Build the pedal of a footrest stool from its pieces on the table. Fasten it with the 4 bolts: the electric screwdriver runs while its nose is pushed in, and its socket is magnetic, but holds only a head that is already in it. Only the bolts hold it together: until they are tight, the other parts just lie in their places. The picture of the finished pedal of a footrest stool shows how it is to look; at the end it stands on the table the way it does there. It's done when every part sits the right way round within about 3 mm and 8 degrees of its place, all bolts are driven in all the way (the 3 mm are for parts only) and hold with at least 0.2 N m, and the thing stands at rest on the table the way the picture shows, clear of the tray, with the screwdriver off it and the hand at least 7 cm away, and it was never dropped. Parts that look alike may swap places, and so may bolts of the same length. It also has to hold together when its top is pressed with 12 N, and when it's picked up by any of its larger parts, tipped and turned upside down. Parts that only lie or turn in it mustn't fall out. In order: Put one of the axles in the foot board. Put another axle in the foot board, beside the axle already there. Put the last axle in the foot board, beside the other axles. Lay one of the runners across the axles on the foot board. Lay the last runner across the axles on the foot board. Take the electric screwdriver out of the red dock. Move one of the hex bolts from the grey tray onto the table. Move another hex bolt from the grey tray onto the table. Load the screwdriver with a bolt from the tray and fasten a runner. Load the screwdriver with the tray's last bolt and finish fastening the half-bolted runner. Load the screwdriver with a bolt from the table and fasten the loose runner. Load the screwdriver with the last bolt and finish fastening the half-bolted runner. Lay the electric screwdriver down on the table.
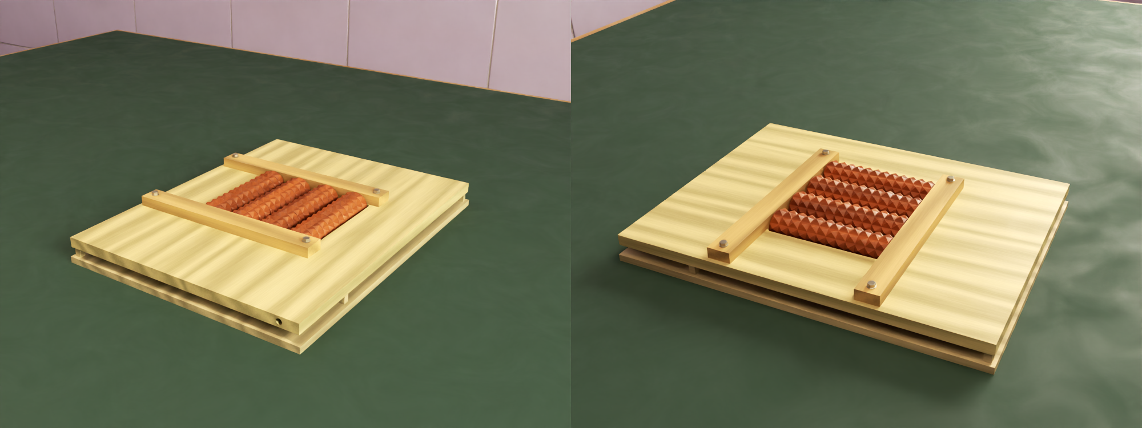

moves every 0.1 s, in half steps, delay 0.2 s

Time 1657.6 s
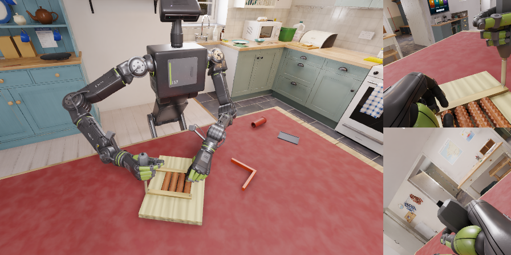C536 R476621361598496519519489402000t515550623i516560624m506543578r490538574l478536571e376600425 L500651368450586485508521597003t517466607i518440608m507457575r490460566l479461559e555630468

hold
Ri502488496
hold
hold
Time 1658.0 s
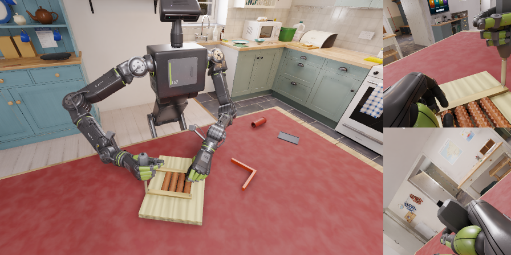C536 R476621361598496519519489402000t515550623i516560624m506543578r490538574l478536571e376600425 L500651368450586485508521597003t517466607i518440608m507457575r490460566l479461559e555630468

hold
hold
hold
hold
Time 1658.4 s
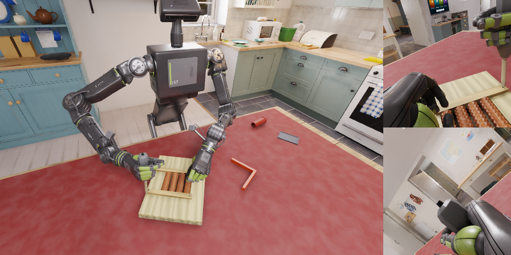C536 R476621361598496519519489402000t515550623i516560624m506543578r490538574l478536571e376600425 L500651368450586485508521597003t517466607i518440608m507457575r490460566l479461559e555630468

hold
hold
hold
hold
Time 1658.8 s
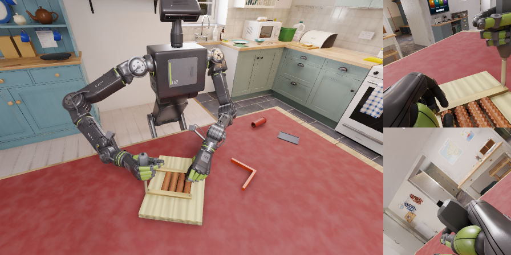C536 R476621361598496519519489402000t515550623i516560624m506543578r490538574l478536571e376600425 L500651368450586485508521597003t517466607i518440608m507457575r490460566l479461559e555630468

hold
hold
hold
hold
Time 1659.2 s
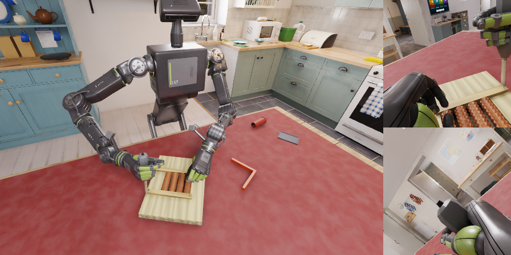C536 R476621361598496519519489402000t515550623i516560624m506543578r490538574l478536571e376600425 L500651368450586485508521597003t517466607i518440608m507457575r490460566l479461559e555630468

hold
hold
hold
hold
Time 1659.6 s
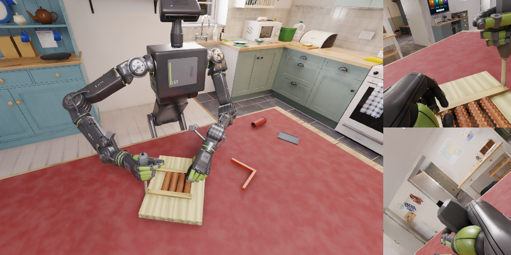C536 R476621361598496519519489402000t515550623i516560624m506543578r490538574l478536571e376600425 L500651368450586485508521597003t517466607i518440608m507457575r490460566l479461559e555630468

hold
hold
hold
hold
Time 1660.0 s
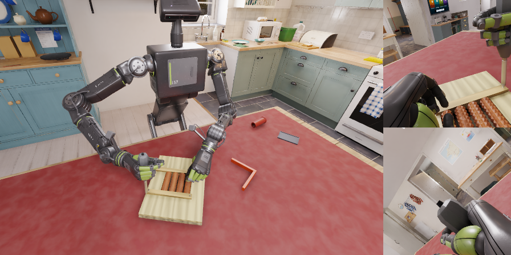C536 R476621361598496519519489402000t515550623i516560624m506543578r490538574l478536571e376600425 L500651368450586485508521597003t517466607i518440608m507457575r490460566l479461559e555630468

hold
hold
hold
Rt502515493
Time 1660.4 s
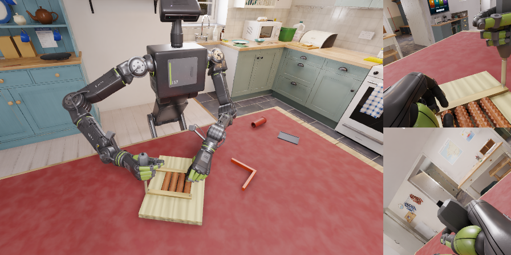C536 R476621361598496519519489402000t515550623i516560624m506543578r490538574l478536571e376600425 L500651368450586485508521597003t517466607i518440608m507457575r490460566l479461559e555630468

hold
hold
Ri502487495
hold
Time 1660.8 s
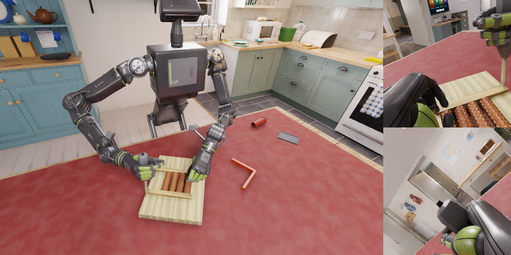C536 R476621361598496519519489402000t515551623i516561624m506543578r490538574l478536571e376600425 L500651368450586485508521597003t517466607i518440608m507457575r490460566l479461559e555630468

hold
hold
hold
hold
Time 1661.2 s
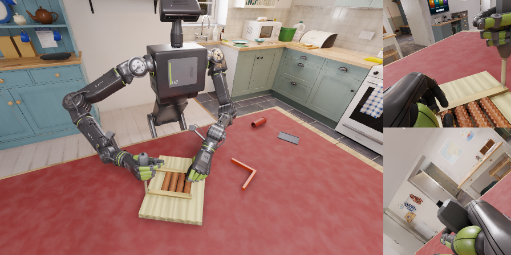C536 R476621361598496519519489402000t515551623i516560624m506543578r490538574l478536571e376600425 L500651368450586485508521597003t517466607i518440608m507457575r490460566l479461559e555630468

hold
hold
hold
hold
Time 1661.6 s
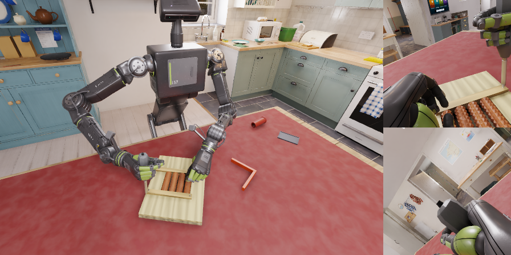C536 R476621361598496519519489402000t515551623i516560624m506543578r490538574l478536571e376600425 L500651368450586485508521597003t517466607i518440608m507457575r490460566l479461559e555630468

hold
hold
hold
hold
